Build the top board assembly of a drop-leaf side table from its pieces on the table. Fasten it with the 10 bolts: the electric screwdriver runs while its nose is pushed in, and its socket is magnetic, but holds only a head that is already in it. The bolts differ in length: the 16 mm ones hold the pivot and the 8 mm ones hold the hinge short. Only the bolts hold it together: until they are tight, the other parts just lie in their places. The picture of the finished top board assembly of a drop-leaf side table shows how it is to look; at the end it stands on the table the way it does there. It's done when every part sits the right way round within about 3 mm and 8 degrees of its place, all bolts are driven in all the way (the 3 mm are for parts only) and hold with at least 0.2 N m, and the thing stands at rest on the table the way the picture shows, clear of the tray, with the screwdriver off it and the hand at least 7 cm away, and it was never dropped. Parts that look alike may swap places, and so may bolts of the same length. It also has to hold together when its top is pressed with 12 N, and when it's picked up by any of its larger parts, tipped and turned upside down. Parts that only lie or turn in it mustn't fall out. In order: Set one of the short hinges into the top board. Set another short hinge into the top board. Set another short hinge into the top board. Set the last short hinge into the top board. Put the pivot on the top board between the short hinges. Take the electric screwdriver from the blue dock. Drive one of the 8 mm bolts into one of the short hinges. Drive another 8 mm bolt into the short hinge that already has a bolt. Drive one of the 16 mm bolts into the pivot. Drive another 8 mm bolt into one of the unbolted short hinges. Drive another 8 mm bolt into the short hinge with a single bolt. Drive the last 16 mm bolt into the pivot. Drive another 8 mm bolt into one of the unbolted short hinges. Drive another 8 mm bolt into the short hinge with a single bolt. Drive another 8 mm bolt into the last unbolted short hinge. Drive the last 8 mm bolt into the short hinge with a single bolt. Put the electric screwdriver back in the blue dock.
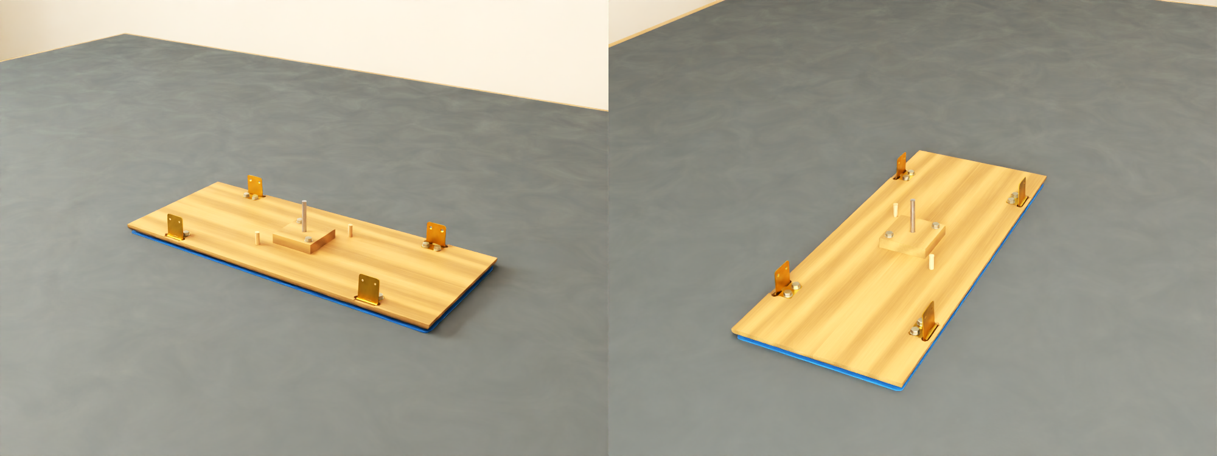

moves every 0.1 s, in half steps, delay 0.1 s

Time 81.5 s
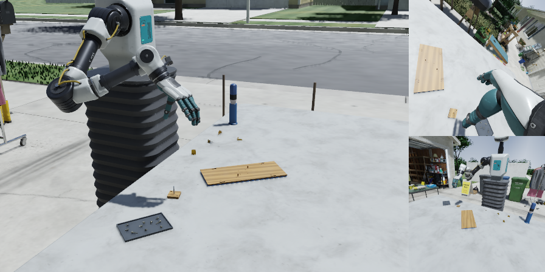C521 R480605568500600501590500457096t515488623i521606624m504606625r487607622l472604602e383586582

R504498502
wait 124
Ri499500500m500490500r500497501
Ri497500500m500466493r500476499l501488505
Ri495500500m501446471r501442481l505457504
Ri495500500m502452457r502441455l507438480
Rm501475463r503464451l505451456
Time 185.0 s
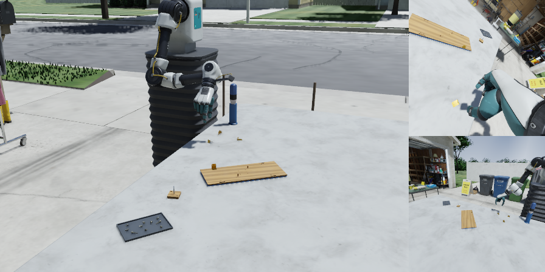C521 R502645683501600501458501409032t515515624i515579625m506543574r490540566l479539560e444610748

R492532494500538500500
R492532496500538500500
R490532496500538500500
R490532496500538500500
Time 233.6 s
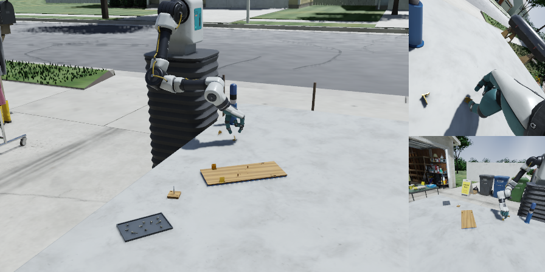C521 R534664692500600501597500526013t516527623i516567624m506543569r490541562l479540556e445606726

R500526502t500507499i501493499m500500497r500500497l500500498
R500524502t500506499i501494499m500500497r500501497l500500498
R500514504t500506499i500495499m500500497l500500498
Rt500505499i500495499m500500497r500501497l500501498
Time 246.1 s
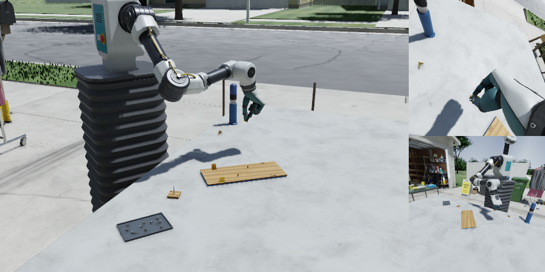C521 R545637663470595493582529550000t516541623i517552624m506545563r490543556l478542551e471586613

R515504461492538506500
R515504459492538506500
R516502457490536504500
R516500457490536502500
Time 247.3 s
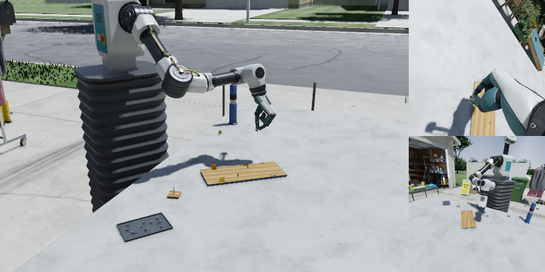C521 R555639635465594504588535469000t516541623i517552624m506545563r490543556l478542551e474582611

R512494452492538496500
R512492452490536494500
R510490452490536492500
R508488452490536492500
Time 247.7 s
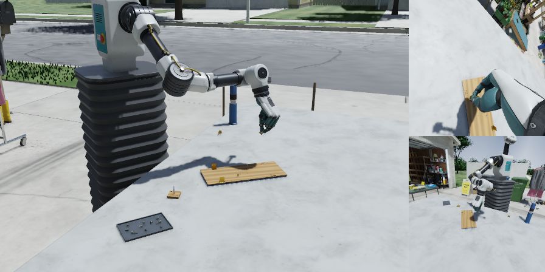C521 R558638625471595508578528444000t516541623i517552624m506545563r490543556l478542551e474580610

R512494452490536490500
R516504453490536488500
R518516451492536488500
R520524449493536486500
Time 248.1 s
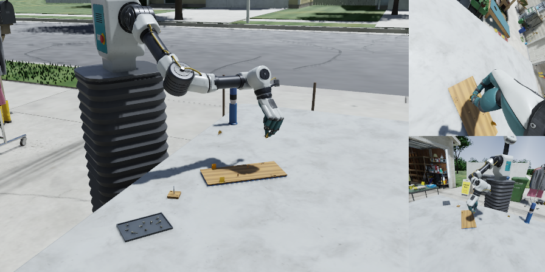C521 R562639614480598508562519424000t516541623i517552624m506545563r490543556l478542551e475582611

R516530449493534486500
R508536450491534486500
R502540450489534486500
R500544452487534486500
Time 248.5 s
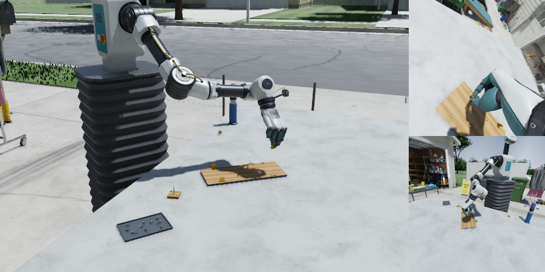C521 R565647603492599506542509410000t516541623i517552624m506545563r490543556l478542551e476587617

R496546454487534486500
R489548460486532488500
R489548470488524490500t501505499
R493548482490516492500
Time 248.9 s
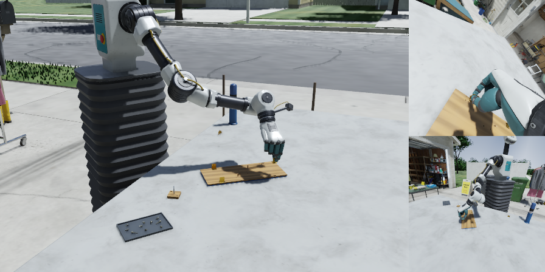C521 R564658594501600498521498402000t516541623i517552624m506545563r490543556l478542551e478592625

R496542494494508496500
R498534502t501507498
R498518504
hold
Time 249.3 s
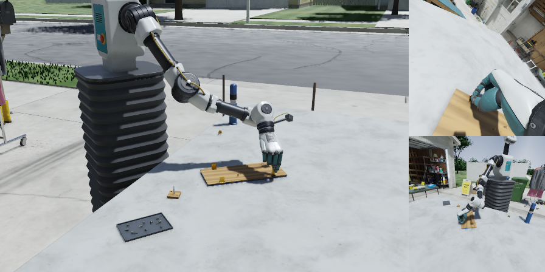C521 R564666593502600496518495402000t516541623i517552624m506545563r490543556l478542551e480594632

Ri501493497
hold
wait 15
R498496502500502500500
R496500500502506498500
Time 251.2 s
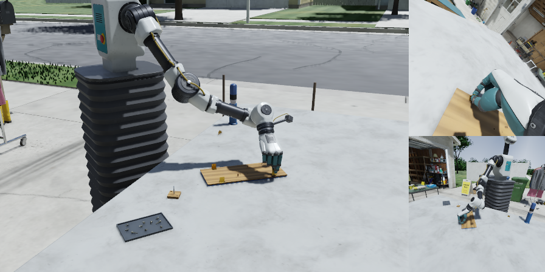C521 R564666593503600496518495402000t516541623i517552624m506545563r490543556l478542551e480594632

R496502500506508498500
R496500500504506498500
R498498500
hold
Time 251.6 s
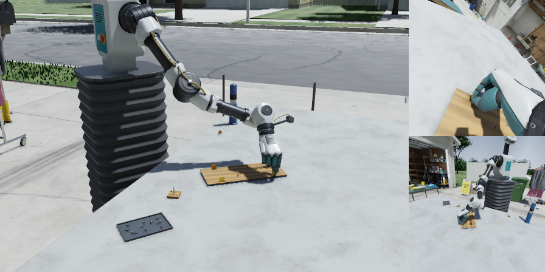C521 R564666592504600498513497401000t516541623i517552624m506545563r490543556l478542551e481594633

R498500502
hold
R498498502
Ri501493498
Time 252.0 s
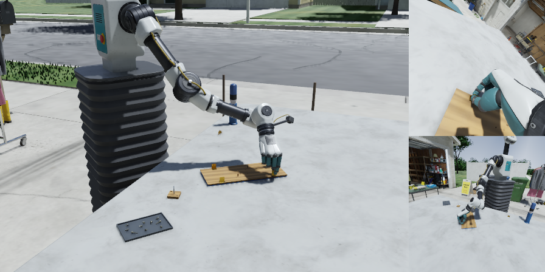C521 R564667592504600498513497401000t516541623i517552623m506545563r490543556l478542551e481594633

hold
hold
R496498502t501508498
R494496502
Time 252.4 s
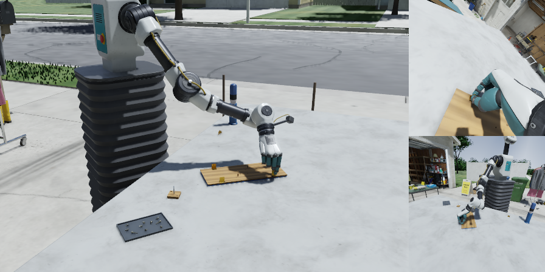C521 R564667592504600498513497401000t516541623i517552624m506545563r490543556l478542551e481594633

R492496500i501492497
R492498500
Rt501509497
R496496502
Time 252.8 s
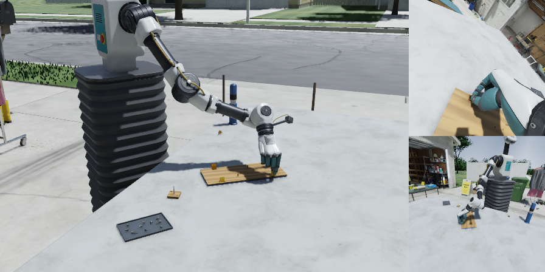C521 R563667592504600498513497401000t516541624i517552624m506545563r490543556l478542551e480594632

hold
hold
hold
hold
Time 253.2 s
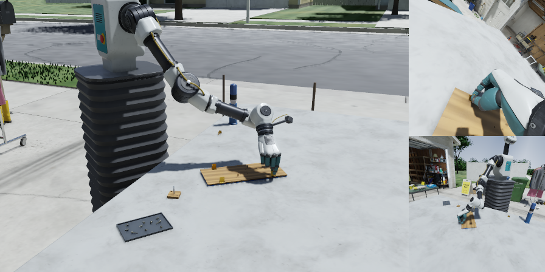C521 R563667592504600498513497401000t516541624i517552624m506545563r490543556l478542551e480594631

hold
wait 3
Rt501506498i501494498
Rt500501500i500499500
Rt500498500i500501500
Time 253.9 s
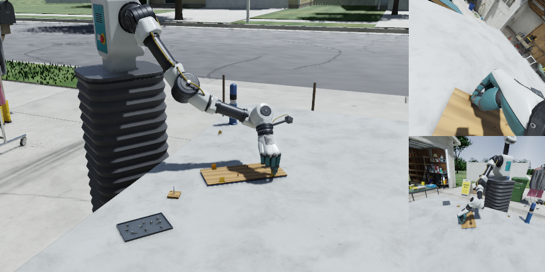C521 R563667592504600498513497401000t516541624i517552624m506545563r490543556l478542551e480594631

Rt500496500i500503500
Rt500495500i499505500
hold
Rt500496500i499504500m500500503r500498503l500499501
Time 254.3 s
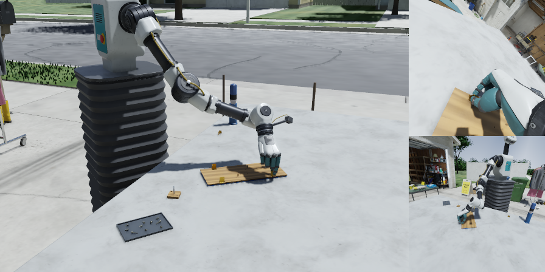C521 R563667592503600498513497401000t516536624i516556625m506545563r490543556l478542551e480594631

Ri500503500m500498507r500498506l501498505
Rt500498500i500503501m500497506r500499505l500499504
Rm500499506r500500503l500499503
Rm500501504r500500502l501498503
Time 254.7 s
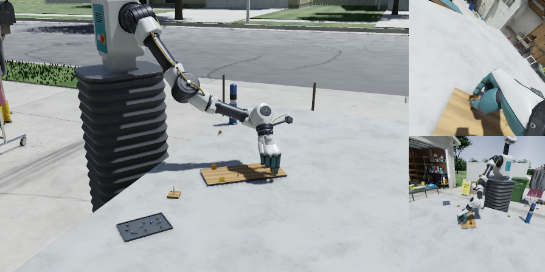C521 R563667592504600498513497401004t515533624i516561625m507543569r490541561l478540555e480594632

Rt500499500m500501504r500500502
Rr500500502l501499502
Ri499500500r500500502l500500501
Rr500500502
R496494502m500500501r500500502l500501501
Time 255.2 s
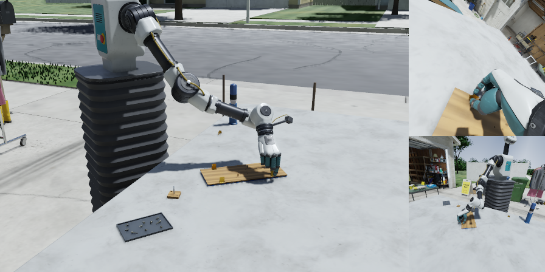C521 R563667592504600498513497401005t515532624i515561626m507544574r490541565l479538558e480594632

R498482502
R498468500t500494501i500506500l500501501
R496456498t500489501i500511500
R492452498t500495500i500505500
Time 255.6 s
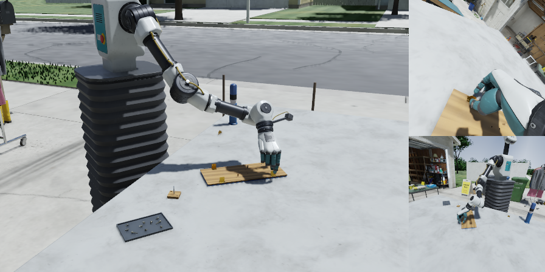C521 R563662592504600498513497401013t515527625i515566626m507544575r490541566l479539559e478593627

R490456502t500492500i500508500
R490464506
R494478506
hold
